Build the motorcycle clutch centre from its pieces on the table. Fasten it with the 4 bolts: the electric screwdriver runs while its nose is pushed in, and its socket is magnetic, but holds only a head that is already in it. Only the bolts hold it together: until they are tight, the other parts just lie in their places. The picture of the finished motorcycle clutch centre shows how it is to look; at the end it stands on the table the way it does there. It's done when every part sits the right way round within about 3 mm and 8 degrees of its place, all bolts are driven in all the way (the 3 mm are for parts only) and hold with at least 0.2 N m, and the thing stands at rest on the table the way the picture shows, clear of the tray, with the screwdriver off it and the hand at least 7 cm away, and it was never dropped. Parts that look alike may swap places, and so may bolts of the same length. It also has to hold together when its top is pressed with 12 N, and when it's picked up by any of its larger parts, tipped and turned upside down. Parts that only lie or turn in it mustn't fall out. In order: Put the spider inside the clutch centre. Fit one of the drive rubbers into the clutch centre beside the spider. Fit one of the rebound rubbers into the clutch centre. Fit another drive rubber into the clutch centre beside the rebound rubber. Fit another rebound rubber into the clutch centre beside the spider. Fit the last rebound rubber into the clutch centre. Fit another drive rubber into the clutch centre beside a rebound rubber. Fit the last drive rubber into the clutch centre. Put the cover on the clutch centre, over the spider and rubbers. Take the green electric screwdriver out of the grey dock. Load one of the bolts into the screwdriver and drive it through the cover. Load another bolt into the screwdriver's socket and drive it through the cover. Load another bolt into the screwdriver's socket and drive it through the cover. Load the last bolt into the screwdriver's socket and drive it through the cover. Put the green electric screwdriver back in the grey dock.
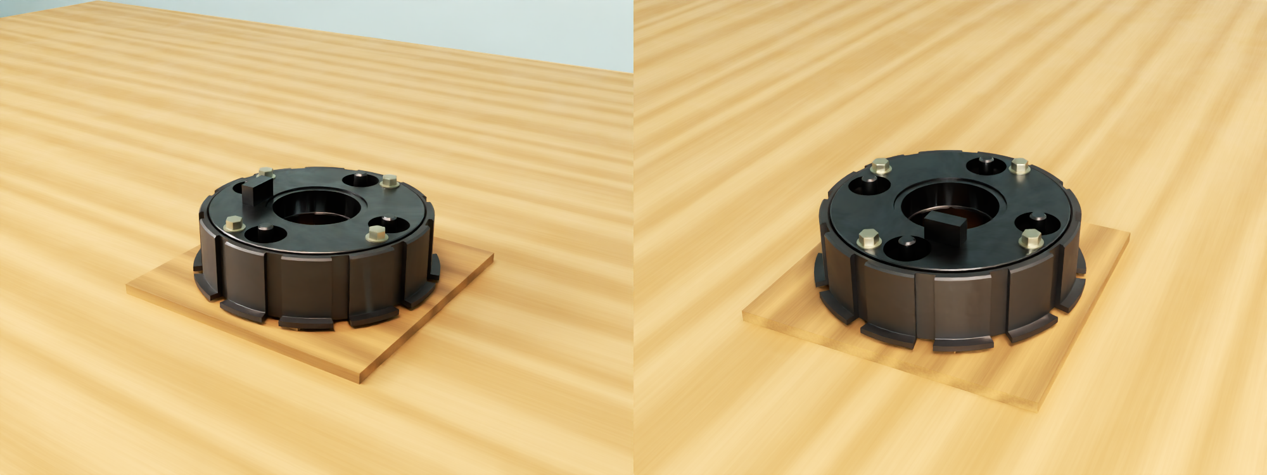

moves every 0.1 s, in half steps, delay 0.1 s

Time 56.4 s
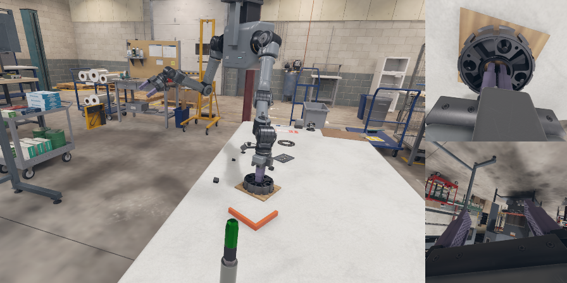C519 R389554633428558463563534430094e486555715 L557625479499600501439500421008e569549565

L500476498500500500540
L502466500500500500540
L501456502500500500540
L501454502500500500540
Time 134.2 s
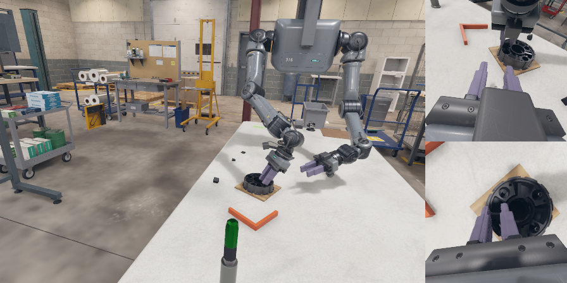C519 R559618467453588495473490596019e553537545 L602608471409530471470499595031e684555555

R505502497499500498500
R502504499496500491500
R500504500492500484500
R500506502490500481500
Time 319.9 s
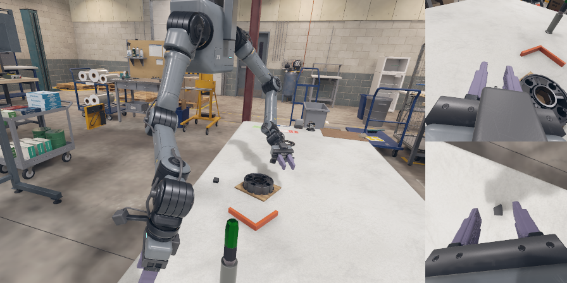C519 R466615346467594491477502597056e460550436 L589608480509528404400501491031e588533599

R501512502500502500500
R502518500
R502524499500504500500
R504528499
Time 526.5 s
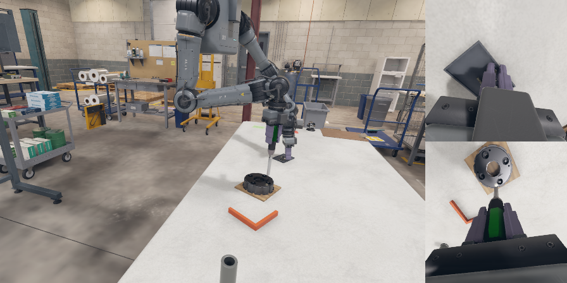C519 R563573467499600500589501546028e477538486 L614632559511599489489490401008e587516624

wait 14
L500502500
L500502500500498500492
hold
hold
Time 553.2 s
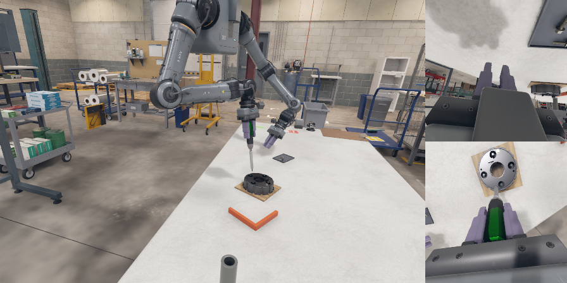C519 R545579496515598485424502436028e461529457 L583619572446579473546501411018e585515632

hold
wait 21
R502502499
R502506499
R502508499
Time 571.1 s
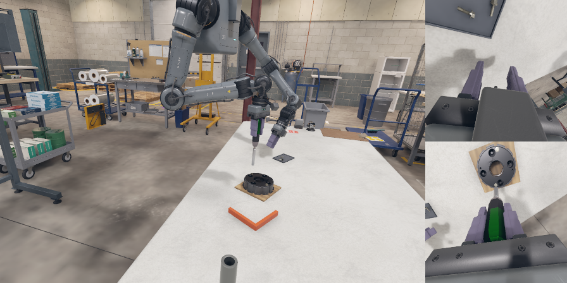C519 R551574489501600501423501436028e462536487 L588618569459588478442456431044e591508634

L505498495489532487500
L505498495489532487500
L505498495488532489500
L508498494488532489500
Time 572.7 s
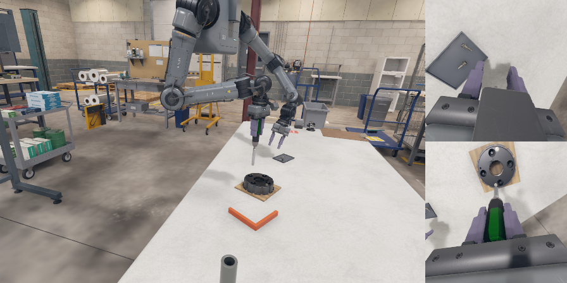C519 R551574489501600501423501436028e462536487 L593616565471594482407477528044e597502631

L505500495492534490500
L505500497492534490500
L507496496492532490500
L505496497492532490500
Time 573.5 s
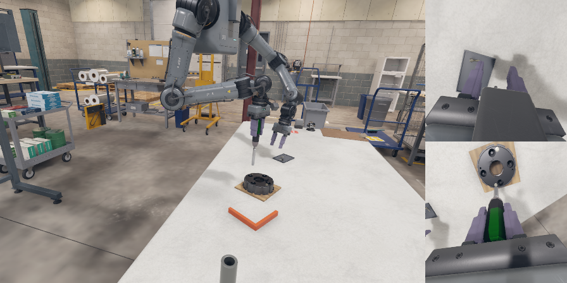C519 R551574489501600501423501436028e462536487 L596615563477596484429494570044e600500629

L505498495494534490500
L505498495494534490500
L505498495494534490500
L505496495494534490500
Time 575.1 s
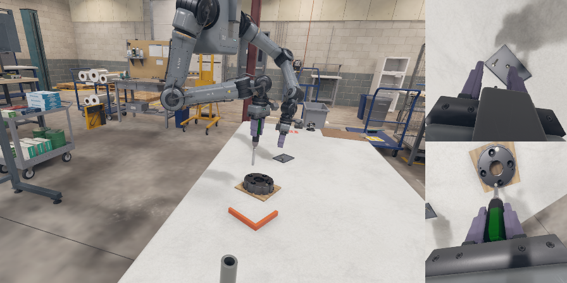C519 R551573489501600501423501436028e462537487 L601613559489599489527513595044e606494622

L505498495497534493500
L503500497499532494500
L503506495499528494500
L503512495499522496500
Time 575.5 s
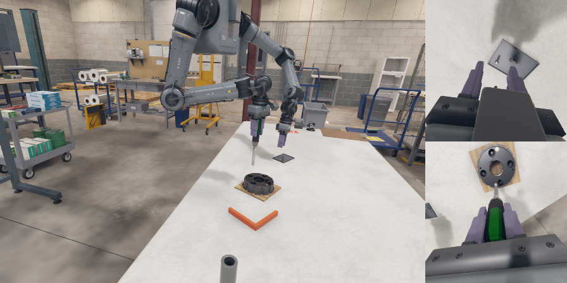C519 R551573489501600501423501436028e462537487 L602613558492599491553512584044e608492619

L503520497499516498500
L502524500500510498500
L498526500
L500522500
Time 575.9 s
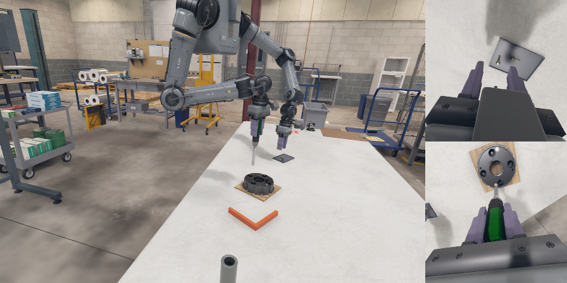C519 R551573489501600501423501436028e462537487 L602617557493599491562511578044e608494616

L500516502
L500510500
hold
hold
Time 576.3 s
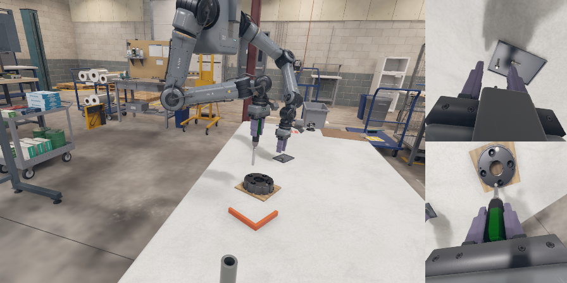C519 R551573489501600501423501436028e462537487 L602620557493599491562511577044e607496615

hold
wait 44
L500504500498500501500
L500508502495500503466
L501514502493500504500
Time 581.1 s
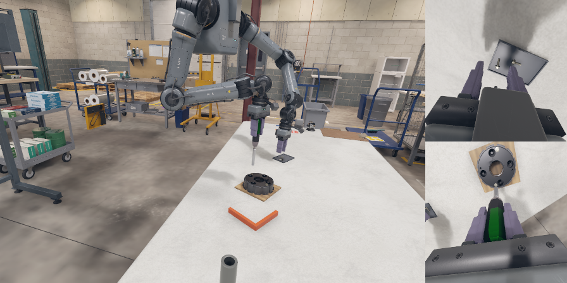C519 R551573489501600501423501436028e462537487 L602621557493599490562512577044e606496615

L502518500492500506500
L500522498492500506500
L499522498493500504500
L498522500495498503500
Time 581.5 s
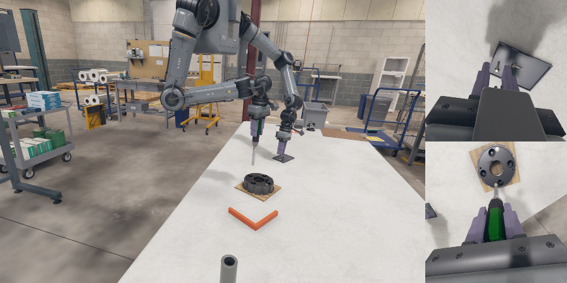C519 R551573489501600501423501436028e462537487 L602625557489598485562519577017e605498616

L500522500e496508489
L500518500
L502516500
L500516502
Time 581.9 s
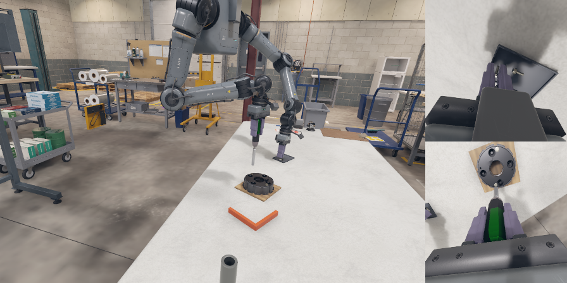C519 R551573489501600501423501436028e462537487 L602630557487598483561521577009e604501613

L500514502
L500512502
L500508500
L500504498
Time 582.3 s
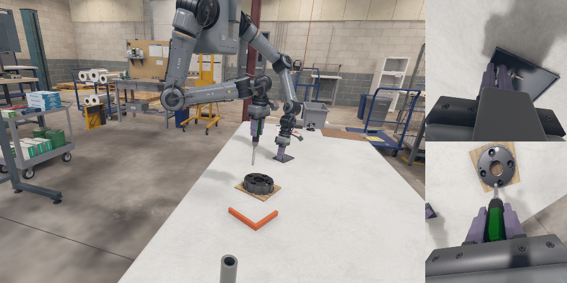C519 R551573489501600501423501436028e462537487 L602633558487598483561521577009e603503612

L500504498
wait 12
L500502498
L500500498498500501491
hold
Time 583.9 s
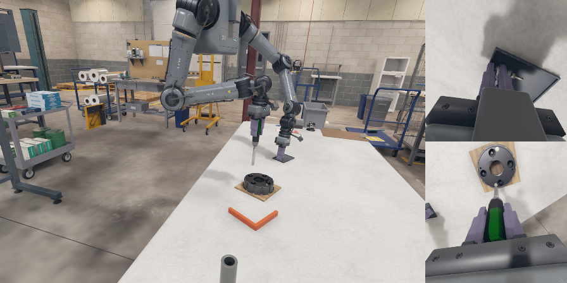C519 R551574489501600501423501436028e462537487 L602633558487598483560521577010e603503612

L500500498500500500500
hold
hold
L500498500
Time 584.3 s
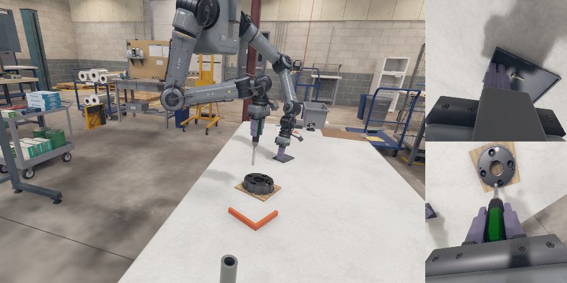C519 R551573489501600501423501436028e462537487 L602633557487598483560522577003e603503612

L502492500
L500484500
L500474500
L501466502
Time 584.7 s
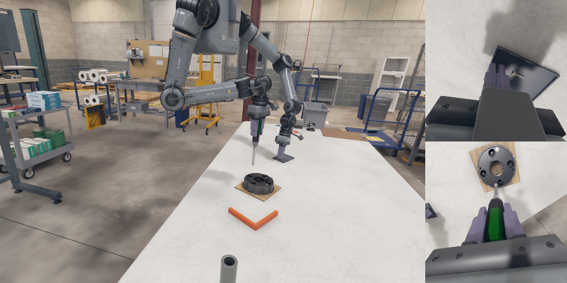C519 R551573489501600501423501436028e462537487 L602630557487598483561521577004e604502613

L502458500
L502458500
L500462502
L498472501
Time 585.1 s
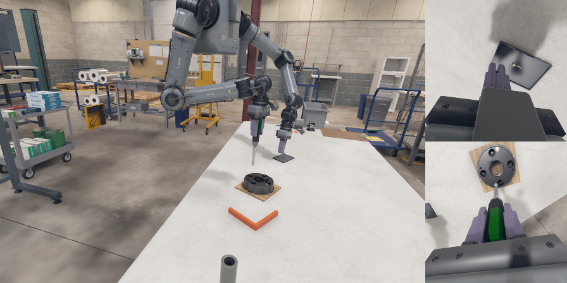C519 R551573489501600501423501436028e462537487 L602620558487598483560521577004e606495619

L498482500
L500490498
hold
hold
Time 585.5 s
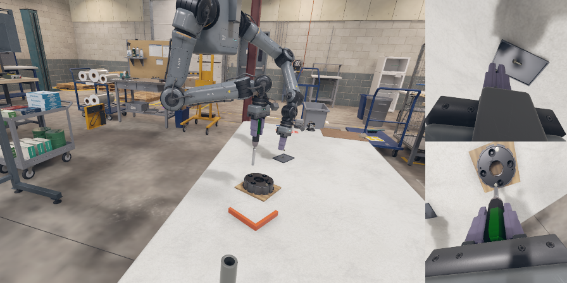C519 R551573489501600501423501436028e462537487 L602618558487598483560521577004e607494620

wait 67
L500500498500502500500
R500500500499498496500 L499500498498504500500
R501500502497496493500 L495500497496506499500
R499502504495492488500 L488502497492510498500
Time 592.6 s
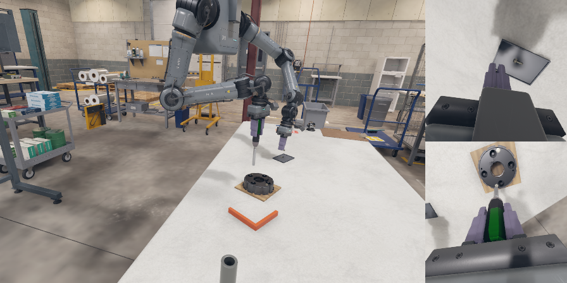C519 R551574490504600500424503435028e461536486 L602618557487597482563522575004e607494620

R501502504492490484500 L484502496488516497500
R500504508491486477500 L479502495486522497500
R503504513492482473500 L475502492482526496500
R502502517492480473500 L473502492481526495500
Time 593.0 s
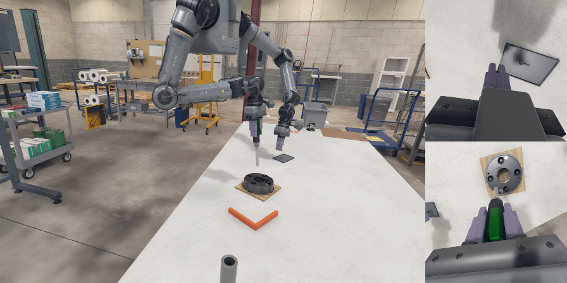C519 R551575491520598494433509427028e453533475 L597618556486596474574528561004e606494623

R506500520492480473500 L473502492481526495500
R509500523494478472500 L474502490481528493500
R512498526498476473500 L474502490481528493500
R514500528502476476500e558452395 L473502494481526491500
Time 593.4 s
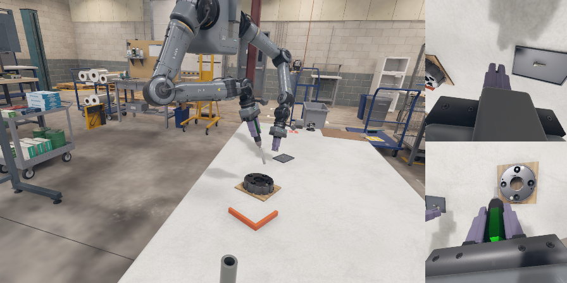C519 R552575496538592494446517417028e456526453 L592618554484592465585531543004e605494626

R517502531503476478500e550462430 L472502495480526491500
R517504531505474479500 L470502495480526491500
R521502525507472479500 L471502491480526489500
R515504530510472482500 L472500489480526489500
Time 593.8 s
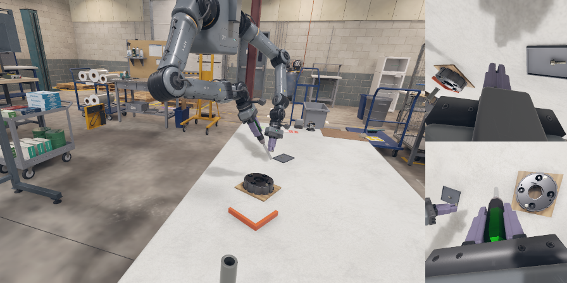C519 R557576503555583507470528409028e466517435 L585619552482587454594529517004e603496628

R511504533512472484500 L473502494480524489500
R508502537513470487500 L473502492480524487500e485516513
R502504533514470491500 L471502491479524485500
R495506530518470494500 L473502492479524487500
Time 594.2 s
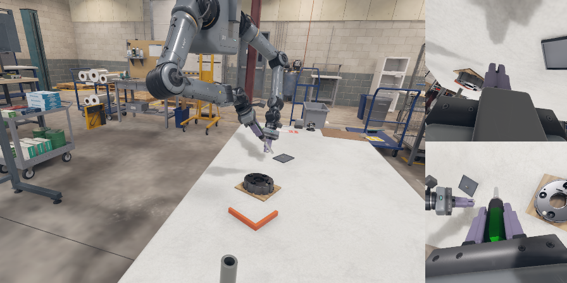C519 R558577510559577525491538408028e466515433 L579619550481582446598522498004e601498630

R492506525521470497500 L477502494480522487500
R492506515520470501500 L475502494481522485500
R496504507521472505500 L475502494481520485500
R500502498522474509500 L479500493484516488500
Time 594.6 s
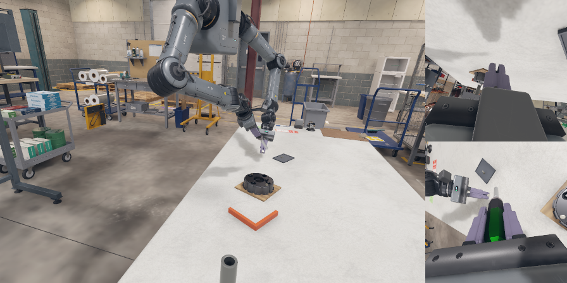C519 R556579515549570552513553416028e470511427 L573620549479574436597507476004e598502631

R507500489522476511500 L485500494488512491500
R509500481521478513500 L491500496491508494500
R509500480519480515500 L494502499495504497500
R509502481515484514500 L498500500499502498500
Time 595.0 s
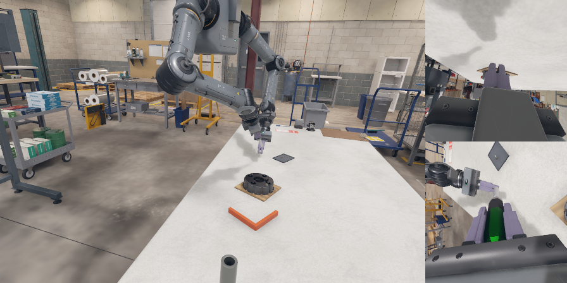C519 R557580512532564570520567429028e477508424 L570620548478571433595501470004e597503630

R509504488514488511500
R509510498509494506500 L500500500
R507516506505496503500
R505520512
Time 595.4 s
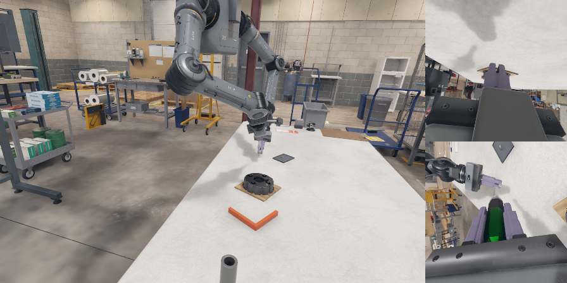C519 R558582511523560576520574435028e483510425 L570620548479571433595500469004e597503630

R505520512
R503516513
R502512511
R503508507
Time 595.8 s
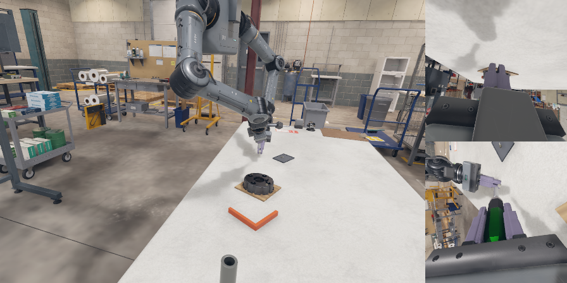C519 R559586514523560576520574436028e485512428 L570620548479571433595500470004e597503630

R501504502
hold
hold
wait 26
R501502502
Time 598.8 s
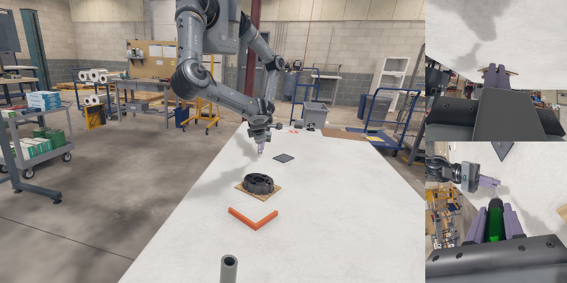C519 R559587514523560576520574436028e485513428 L570620548479571433595500470004e597503630

R503508505
R503512507
R502514509500502500500
R502516511
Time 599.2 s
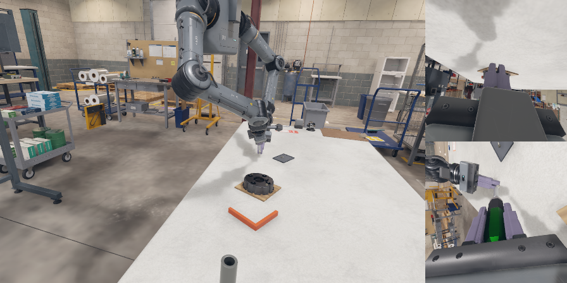C519 R560590515524560576520574435028e486514430 L570620548479571433595500470004e597503630

R502514511
R503510507500500498500
R501508504 L500498500
R501504504
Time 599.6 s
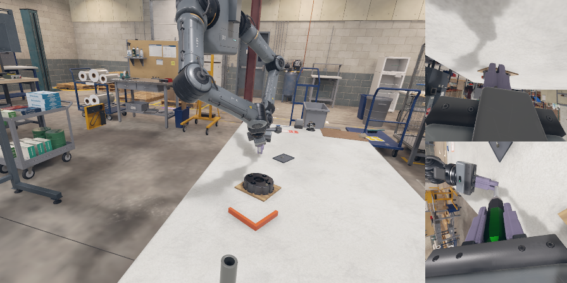C519 R560592517524560576520573435028e486516431 L570620548479571433595500470004e597503630

R501502506
R503500507
R501498506
R501498506
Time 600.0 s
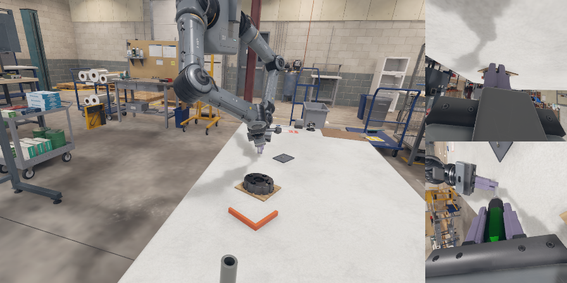C519 R561593518524560576520573435028e486516432 L570620549479571433595500470004e597503630

R503496507
R502494509500500500500
R504492511498500501500
R505490514493500503500
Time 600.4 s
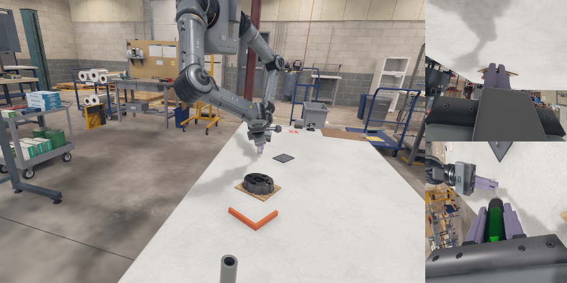C519 R561592519524562575520572434028e487516432 L570620549479571433595500470004e597503631

R506488518491500502500
R506488518489500504500
R506488518489500504500
R506490516493502504500
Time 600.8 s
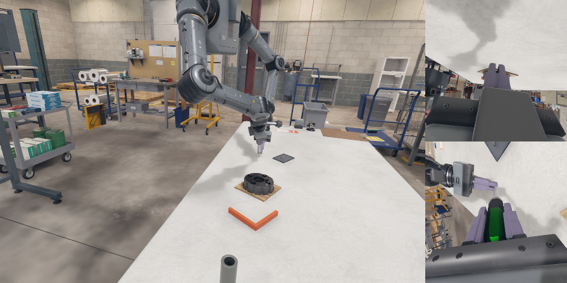C519 R562589522522570568517566427028e490516433 L570620549479572434595500470004e597503631

R505490512494508507500
R504492509499516514500
R503496507504522519500
R503498507507526522500
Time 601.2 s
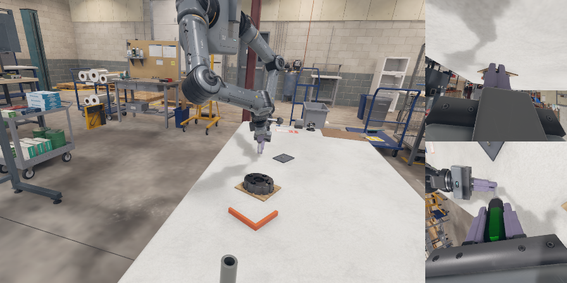C519 R562588523521575563502564423028e493517434 L570620549479571433595500470004e597503631

R501498506509528523500
R501498506507528522500
R501496506507528522500
R503496505507528522500
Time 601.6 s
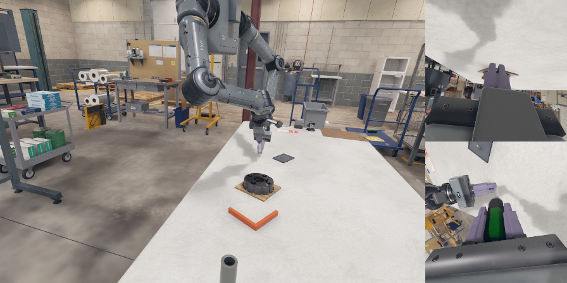C519 R562587524520576561476565428028e492519436 L570620549479571433595500470004e597503630

R503496505509530523500
R503498505509530523500
R501498504507528522500
R501498504507528522500
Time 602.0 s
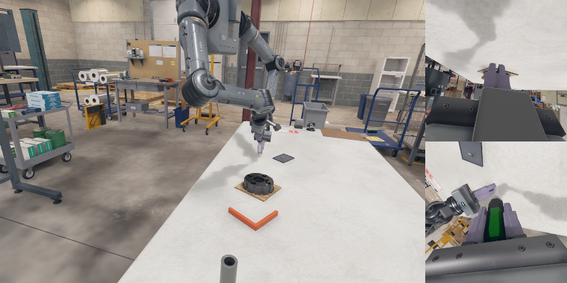C519 R563587524520577560453561437028e492520437 L570620549479571433595500470004e597503631

R501496504507530522500
R501496504507530522500
R501498504508530520500
R503498505508530520500
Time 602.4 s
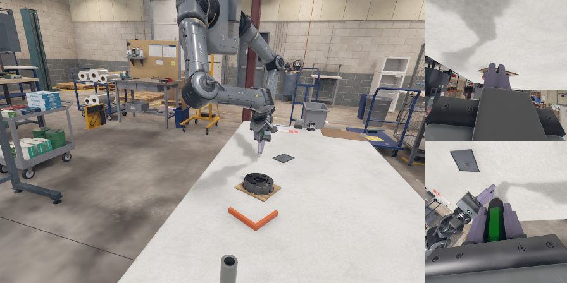C519 R563587525520579558429552454028e491522440 L570620549479571433595500470004e597503630

R501498504507530522500
R503496505505528522500
R503496507504528519500
R503496507502526517500
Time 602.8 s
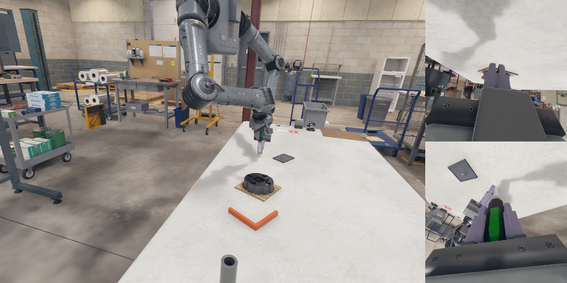C519 R563586526519581556413540472028e491524442 L570620549479571433595500470003e597503630

R501496504503520515500
R503498503502512509500
R504498501501506502500
hold
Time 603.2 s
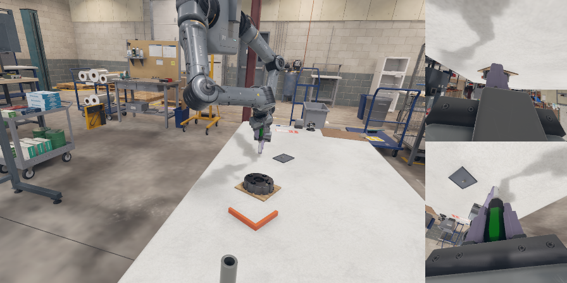C519 R563586526518582554408534480028e492524443 L570620548479571433595500470000e597503630

hold
hold
hold
hold
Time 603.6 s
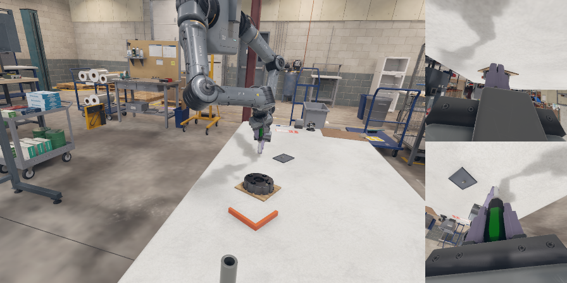C519 R563586526518582554408533481028e492524443 L570619548479571433595500470002e597503630

hold
hold
hold
hold
